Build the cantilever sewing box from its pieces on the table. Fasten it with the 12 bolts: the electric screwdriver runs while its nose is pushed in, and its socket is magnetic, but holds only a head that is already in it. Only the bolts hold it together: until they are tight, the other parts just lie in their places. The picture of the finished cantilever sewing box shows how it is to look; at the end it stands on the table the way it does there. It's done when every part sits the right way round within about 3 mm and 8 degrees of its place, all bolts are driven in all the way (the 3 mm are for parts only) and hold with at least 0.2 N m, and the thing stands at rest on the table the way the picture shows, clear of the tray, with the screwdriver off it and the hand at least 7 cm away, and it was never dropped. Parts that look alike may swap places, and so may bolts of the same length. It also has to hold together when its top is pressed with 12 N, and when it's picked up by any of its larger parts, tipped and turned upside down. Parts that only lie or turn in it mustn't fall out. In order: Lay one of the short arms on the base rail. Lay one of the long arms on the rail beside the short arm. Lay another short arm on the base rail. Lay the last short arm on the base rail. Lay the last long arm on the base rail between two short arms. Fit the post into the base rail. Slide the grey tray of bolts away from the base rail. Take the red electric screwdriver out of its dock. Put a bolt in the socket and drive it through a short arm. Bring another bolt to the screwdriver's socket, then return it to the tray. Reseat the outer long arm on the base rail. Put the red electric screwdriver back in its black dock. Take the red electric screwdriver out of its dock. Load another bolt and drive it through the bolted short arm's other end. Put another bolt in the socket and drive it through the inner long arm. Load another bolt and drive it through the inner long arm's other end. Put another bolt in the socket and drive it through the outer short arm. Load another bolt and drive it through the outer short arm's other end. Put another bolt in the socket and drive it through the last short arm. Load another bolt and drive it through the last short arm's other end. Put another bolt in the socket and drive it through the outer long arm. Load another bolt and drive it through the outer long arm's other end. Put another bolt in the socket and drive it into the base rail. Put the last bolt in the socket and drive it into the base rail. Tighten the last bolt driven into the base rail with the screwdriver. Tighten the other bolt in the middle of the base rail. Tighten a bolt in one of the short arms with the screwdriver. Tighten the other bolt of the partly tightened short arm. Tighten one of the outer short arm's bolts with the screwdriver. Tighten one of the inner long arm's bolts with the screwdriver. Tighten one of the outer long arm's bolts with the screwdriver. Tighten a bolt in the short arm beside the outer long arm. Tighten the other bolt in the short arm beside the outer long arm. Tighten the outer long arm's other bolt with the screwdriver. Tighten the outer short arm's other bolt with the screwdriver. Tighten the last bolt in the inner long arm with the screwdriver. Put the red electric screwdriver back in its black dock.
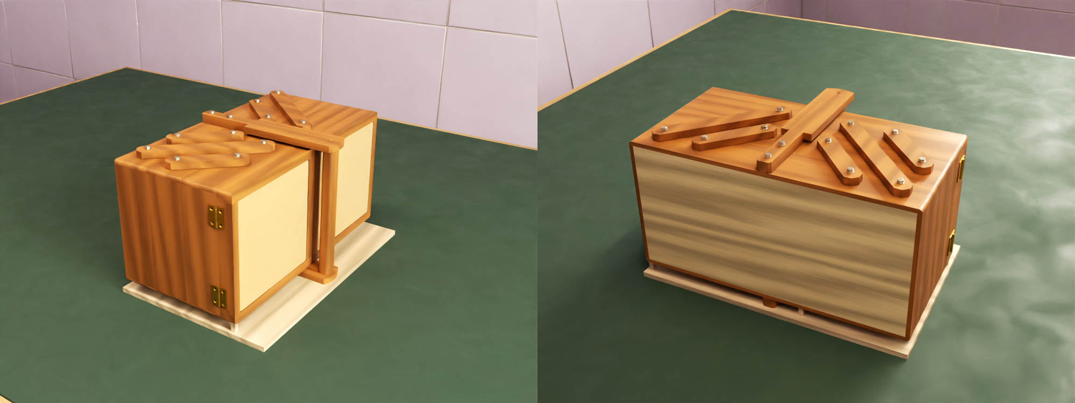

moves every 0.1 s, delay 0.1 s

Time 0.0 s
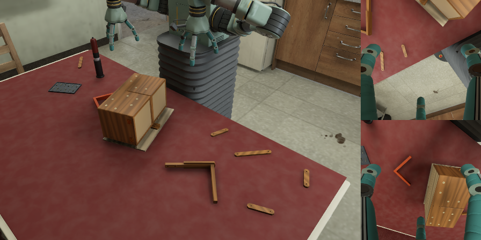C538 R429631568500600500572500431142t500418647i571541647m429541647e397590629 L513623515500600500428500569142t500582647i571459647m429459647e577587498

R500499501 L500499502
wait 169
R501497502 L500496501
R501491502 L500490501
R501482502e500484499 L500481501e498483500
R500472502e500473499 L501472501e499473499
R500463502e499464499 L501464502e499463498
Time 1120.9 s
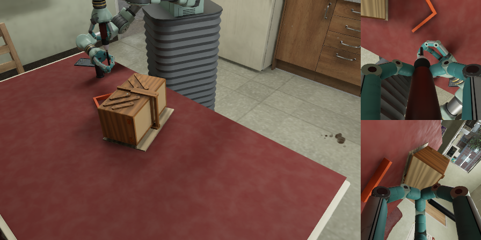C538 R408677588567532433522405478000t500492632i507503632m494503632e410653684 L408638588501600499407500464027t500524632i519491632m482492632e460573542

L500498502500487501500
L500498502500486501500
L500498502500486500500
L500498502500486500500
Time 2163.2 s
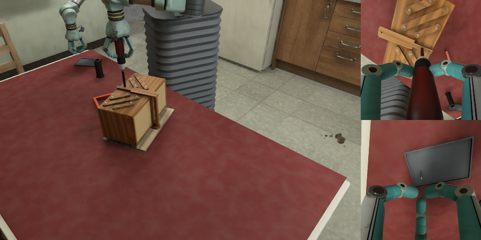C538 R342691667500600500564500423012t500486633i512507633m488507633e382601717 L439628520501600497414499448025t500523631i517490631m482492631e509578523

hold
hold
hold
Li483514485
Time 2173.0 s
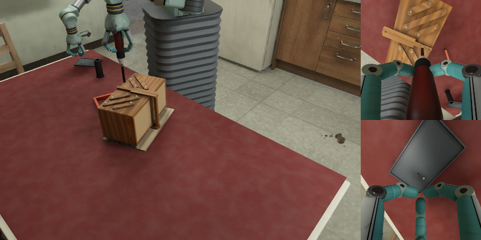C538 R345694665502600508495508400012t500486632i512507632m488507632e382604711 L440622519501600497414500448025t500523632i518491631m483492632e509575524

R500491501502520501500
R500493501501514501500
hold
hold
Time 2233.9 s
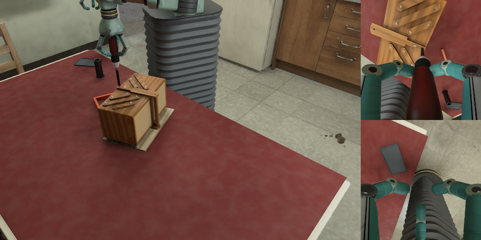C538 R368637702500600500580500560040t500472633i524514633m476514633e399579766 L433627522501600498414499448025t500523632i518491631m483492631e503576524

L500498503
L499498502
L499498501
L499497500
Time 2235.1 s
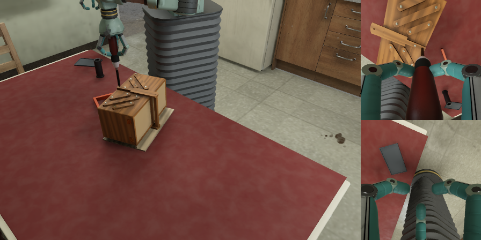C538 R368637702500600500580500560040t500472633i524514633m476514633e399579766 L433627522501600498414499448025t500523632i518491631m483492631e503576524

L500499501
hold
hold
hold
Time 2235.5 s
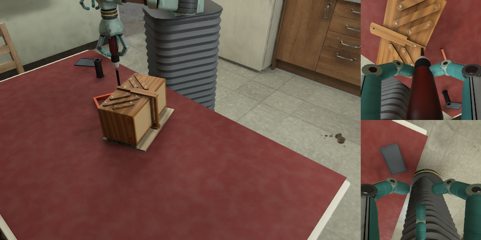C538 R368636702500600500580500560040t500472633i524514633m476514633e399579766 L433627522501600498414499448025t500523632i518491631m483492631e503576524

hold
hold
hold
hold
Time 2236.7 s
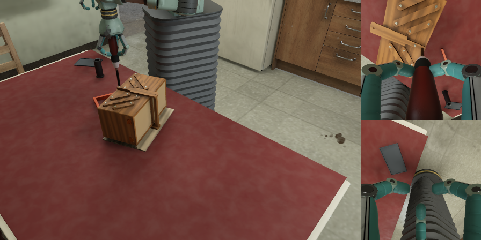C538 R368637702500600500580500560040t500472633i524514633m476514633e399579766 L433627522501600498414500448025t500523632i518491631m483492631e503576524

L499497499
hold
L502498499
L503498500
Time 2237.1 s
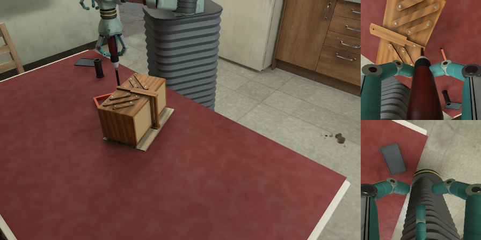C538 R368636702500600500580500560040t500472633i524514633m476514633e399579766 L432627522501600498414500448025t500523632i518491631m483492631e502576524

L504498501
L503497503
hold
L501497504
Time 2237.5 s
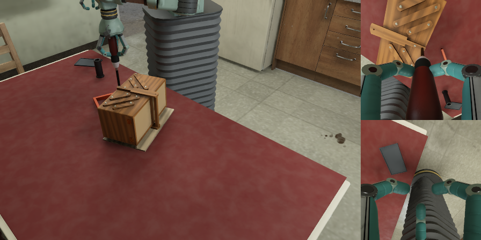C538 R368636702500600500580500560040t500472633i524514633m476514633e399579766 L433627522501600498414500448025t500523632i518491631m483492631e503576524

L500497503
L499498502
L499498501
L499498500
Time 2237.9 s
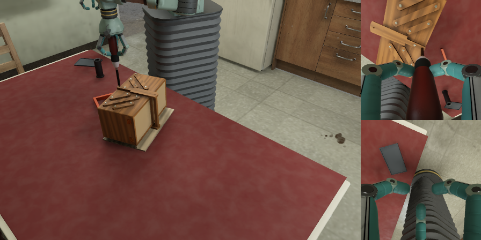C538 R368636702500600500580500560040t500472633i524514633m476514633e399579766 L433627522501600498414500448025t500523632i518491631m483492631e503576524

L500498499
L501498499
L502498500
L502498501
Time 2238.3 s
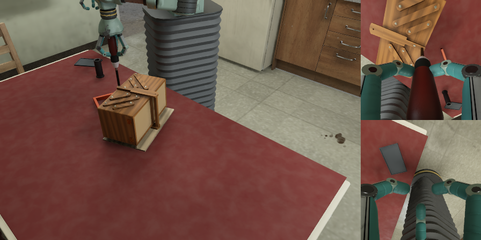C538 R368636702500600500580500560040t500472633i524514633m476514633e399579766 L432627522501600498414500448025t500523632i518491631m483492631e503576524

L502499502
hold
hold
hold
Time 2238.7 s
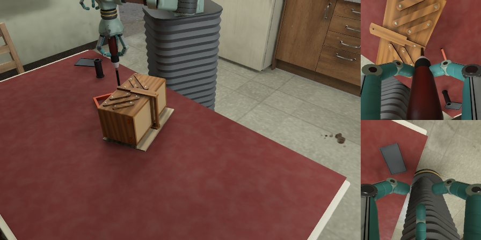C538 R368636702500600500580500560040t500472633i524514633m476514633e399579766 L433628522501600498414500448025t500523632i518491631m483492631e503576524

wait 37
Li481514484
hold
hold
hold
hold
hold
hold
hold
hold
hold
hold
hold
hold
hold
hold
hold
hold
hold
hold
hold
L501499501
L501501501
L502502501
L502504500
hold
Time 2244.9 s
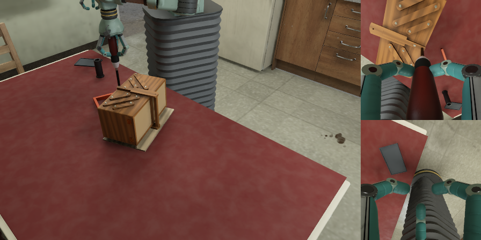C538 R368636703500600500580500560040t500472633i524514633m476514633e399579766 L433628522501600497414499448025t500523631i518491631m483492631e503576524

L501504500
hold
L501502500
hold
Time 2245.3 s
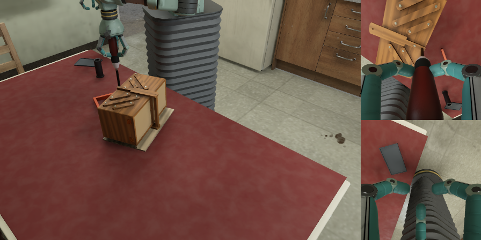C538 R368637703500600500580500560040t500472633i524514633m476514633e399579766 L433628522501600497414499448025t500523631i518491631m483492631e503577524

Li481513484
hold
hold
hold
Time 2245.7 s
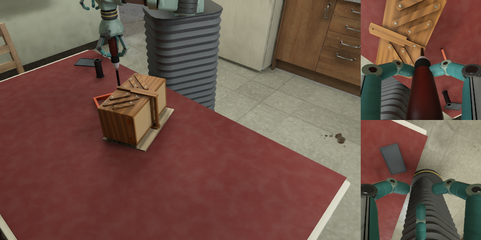C538 R368637703500600500580500560040t500472633i524514633m476514633e399579766 L433628522501600497414499448025t500523631i518491631m483492631e503577524

L502502501
hold
hold
hold
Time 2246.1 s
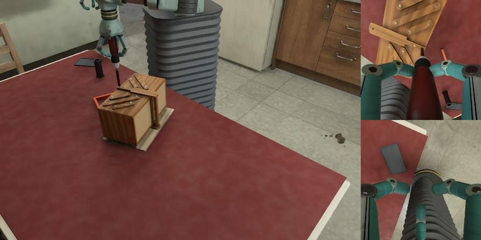C538 R368637703500600500580500560040t500472633i524514633m476514633e399579766 L433628522501600497414499448025t500523631i518491631m483492631e503577524

hold
L501502500
hold
hold
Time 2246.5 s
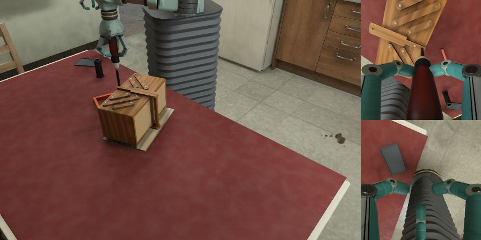C538 R368637703500600500580500560040t500472633i524514633m476514633e399579766 L433628522501600497414499448025t500523631i518491631m483492631e503577524

L501502501
hold
hold
hold
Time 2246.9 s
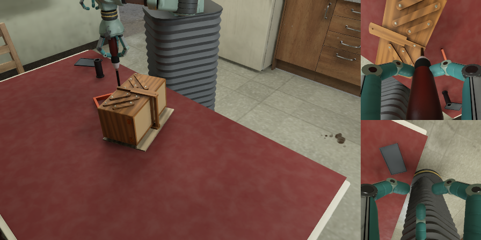C538 R368637703500600500580500560040t500472633i524514633m476514633e399579766 L433629522501600497414499448025t500523631i518491631m483492631e503577524

L501502500
hold
hold
hold
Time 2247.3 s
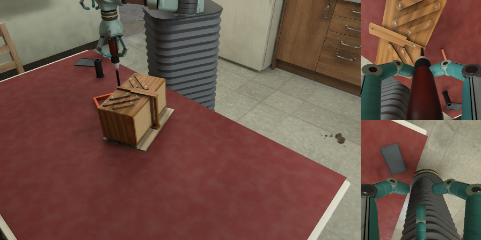C538 R368637703500600500580500560040t500472633i524514633m476514633e399579766 L433629522501600497414499448025t500523631i518491631m483492631e503577524

L502502500
hold
L502500500
L502499500
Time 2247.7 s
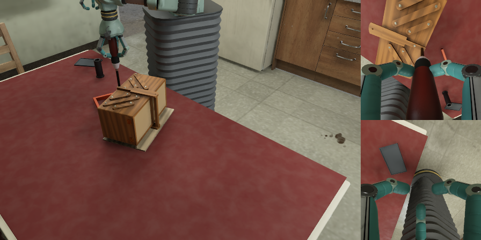C538 R368637703500600500580500560040t500472633i524514633m476514633e399579766 L433629522501600497414499448025t500523631i518491631m483492631e503577524

L502498501
L501497501
hold
L501498501
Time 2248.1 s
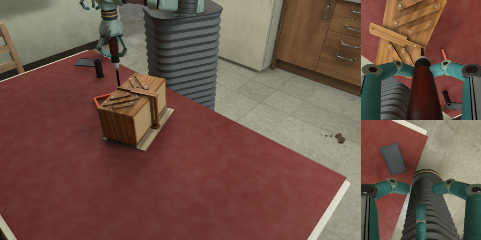C538 R368637703500600500580500560040t500472633i524514633m476514633e399579766 L433628522501600497414499448025t500523631i518491631m483492631e503577524

hold
hold
hold
hold
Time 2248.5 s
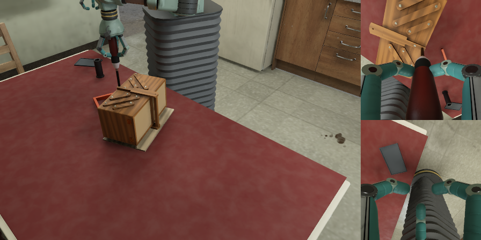C538 R368637702500600500580500560040t500472633i524514633m476514633e399579766 L433628522501600498414499448025t500523631i518491631m483492631e503577524

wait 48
L501496501
L501493501
L501490501
L501486501
L501483502
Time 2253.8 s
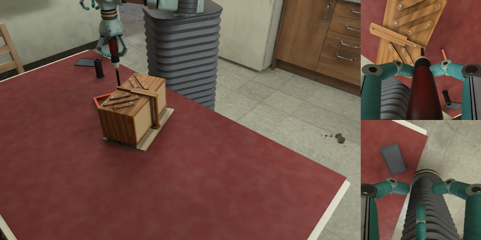C538 R368637702500600500580500560040t500472633i524514633m476514633e399579766 L433627522501600498414500448025t500523631i518491631m483492631e503576524

L501484502
L500488503500499500500
L500492504
hold
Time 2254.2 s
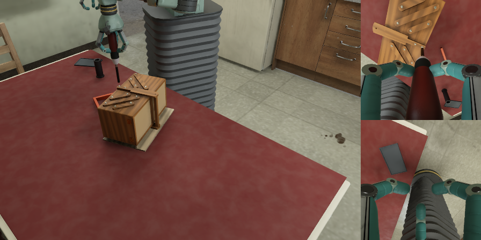C538 R368636703500600500580500560040t500472633i524514633m476514633e399579766 L433624522501600498415500448025t500523631i518491631m483492631e503575524

L501497504
hold
hold
hold
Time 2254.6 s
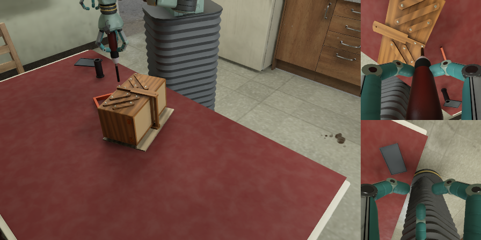C538 R368637702500600500580500560040t500472633i524514633m476514633e399579766 L433623523501600498415500448025t500523631i518491631m483492631e503574524

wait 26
Rm499500500
Rt500493506i507504506m493504506
Rt500476514i522512514m478513514
Rt500463515i535520515m465520515
Rt500456507i538522507m462522507 Lt501484490
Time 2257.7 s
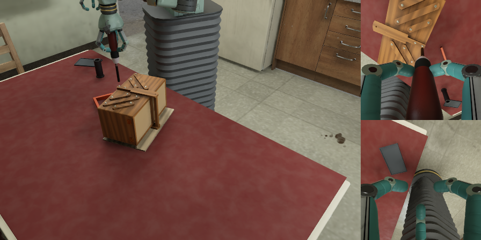C538 R368637702500600500580500560057t500463640i532518639m468518640e399579766 L433623523501600498415500448025t500523631i518491631m483492631e503574524

Rt500471501
Rt500483498i514508498m486508498
hold
hold
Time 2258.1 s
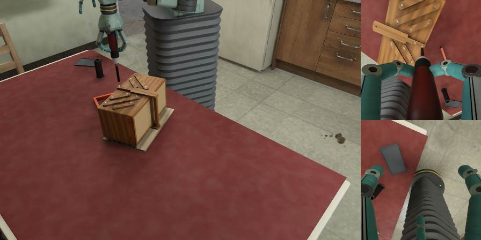C538 R368637702500600500580500560142t500419647i570540647m430540647e399579766 L433623523501600498415500448025t500523632i518491631m483492631e503574524

hold
hold
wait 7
R501498499499500500500t500502500i498499501m502499501 L499497503
R502497495497499498500t500506502i493496503m507496503 L494495507500499500500
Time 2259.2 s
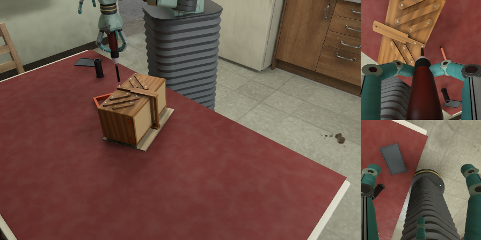C538 R368637702500600500580500560142t500418647i571541647m429541647e399579766 L433623523501600498415500448025t500523632i518491631m483492631e503574524

R503495487494498496500t500508502i490494503m510494503 L486493514499499500500
R504493476490496492500t500509502i488493503m512493503 L475491524499498500500
R504491466486495489500t500504501i494497502m506497502 L464489533498497501500
R505490459483494486500t500505501i494496501m506497501 L456488541498496501500
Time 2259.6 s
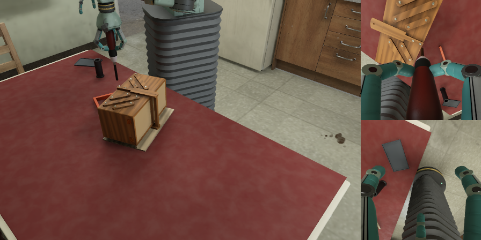C538 R369636699503600496579500561128t500426649i562536650m438535650e398579765 L430622526501600497415500447025t500523632i518491631m483492631e499573525

R505489456481495485500t500501500i498499500m502499500 L453489546498496501500
R506488454479496485500t500504500i496497500m504498500 L453489550498496501500
R506486453478497485500t500501499i499500499m501499499 L455489551498496501500
R507487453478498485500t500505499i495497499m504497499 L455488552
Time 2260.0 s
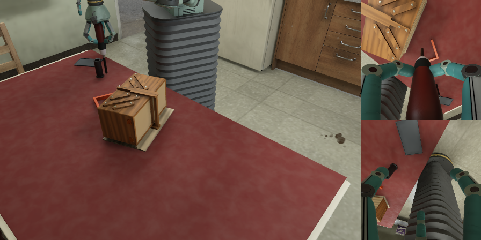C538 R370633686518596478576500565118t500430650i556533651m444533651e395582760 L416620538501600495417498444025t500523632i518491631m483492631e486570529

R507487453478499485500t500503499i498499499m502499499 L456489552499496501500
R507487454478500486500t500506499i495497499m506497499 L457490553
R505487454478501486500m503498498 L458493553500496501500
R504487455478502486500t500507500i494496499m506496499 L460494555
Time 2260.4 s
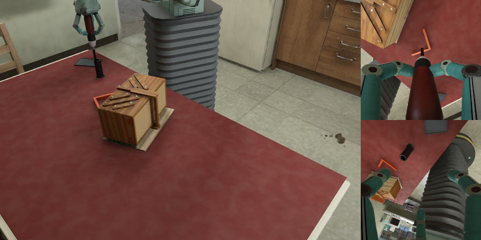C538 R372629671532585459575504566108t500435648i552530650m448530650e391587755 L403617553500600494420497440025t500523632i518491631m483492631e470567536

R503488456478504486500t500505499i496498498m503498498 L462494557501497501500
R502489456478505486500t500508499i493496498m507496499 L463496558501497500500
R501490457478506486500t500506499m505497499 L464496559502497500500
R500490457479507485500t500510499i491495499m509495499 L465497560502497500500
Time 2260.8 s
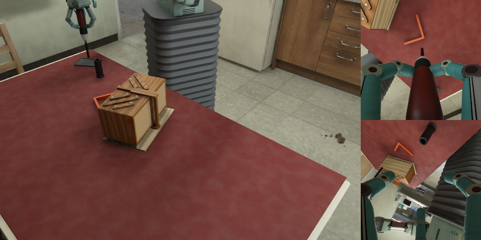C538 R373625657542568440577508563093t500443647i546526648m454526648e389594750 L391616570500600494422497438025t500523632i518491631m483492631e456566547

R499491458479508485500t500508499i494496499m507496499 L466497559502497500500
R497490459480509485500t500510499i491495498m509495498 L469498557502497500500
R496489461480510485500t500512499i489494498m511494498 L473498551
R495489462481511485500t500512499i489494498m511494498 L480498540
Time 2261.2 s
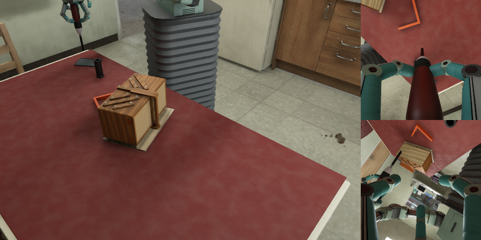C538 R371622642545544423584508554069t500455646i536521646m464520646e387606743 L379616590501600496424499435025t500523632i518491631m483492631e441566563

R494490464482512485500t500499501i504502501m496502501 L487498528501499500500
R493491466483512485500t500495501 L493497515
R492493469485512487500
R494493475488510489500m497502500
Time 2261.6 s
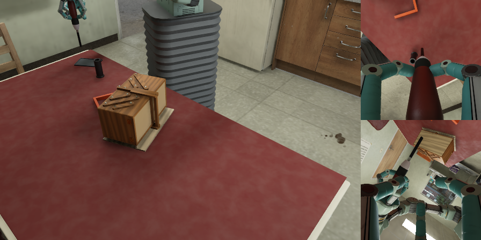C538 R369619633542525413589505544064t500459647i534520646m466520646e387613740 L375616598502600497424499434025t500523632i518491631m483492631e437566569

R496495483492507492500i501501500 L502498500
R498496490495504495500
Lt501484489
hold
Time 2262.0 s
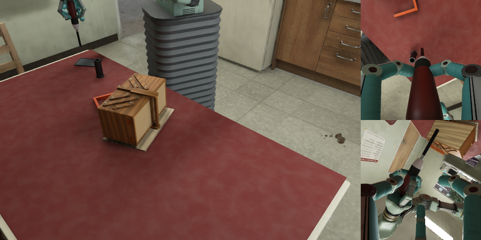C538 R367617626536511407593500536070t500457647i537522646m463521646e388620737 L374616599502600498425500434025t500523632i518491631m483492631e437566570

hold
hold
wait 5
B500500501
B500500509
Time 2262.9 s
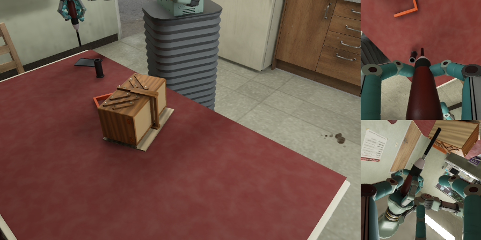C538 R367617626536510407593500536070t500457647i537522646m463521646e388620736 L374616599502600498425500434025t500523632i518491631m483492631e437566570

B500500524
B500500541
B500500556
B500500567
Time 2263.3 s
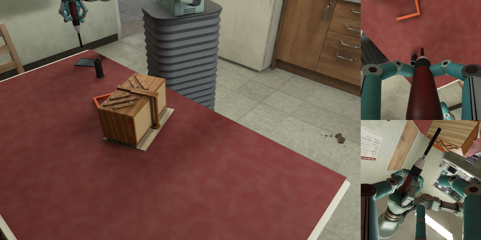C538 R369617618541510409591500541070t500457647i537522646m463521646e385620729 L378616592502600497429500430025t500523632i518491631m483492631e443566566

B500500574
B500500576
B500500575
B500500570
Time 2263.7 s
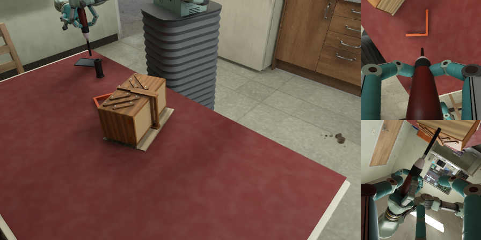C538 R381617593558510419581500558070t500457647i537522646m463521646e375620705 L396616568502600498444500417025t500523632i518491631m483492631e464566556

B500500560
B500500547
B500500531
B500501514
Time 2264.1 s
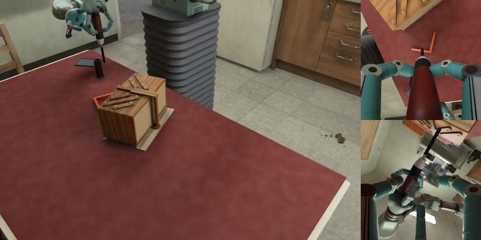C538 R396617573571510430570500571070t500457647i537522646m463521646e370620683 L414616552502600499459500409025t500523632i518491631m483492631e483566551

B503509503
B508522499
B514537499
B518548499
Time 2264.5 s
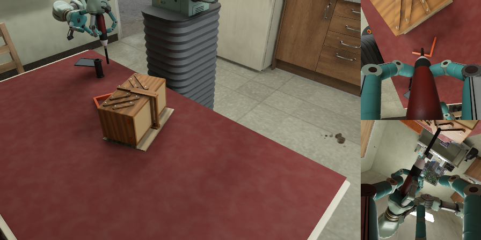C538 R399617569572509432569500573070t500457647i537522646m463521646e372620676 L418615549503600498461499408025t500523632i518491631m483492631e488566548

B520553500
B519551500
B515541500
Lm514510489 B509526499
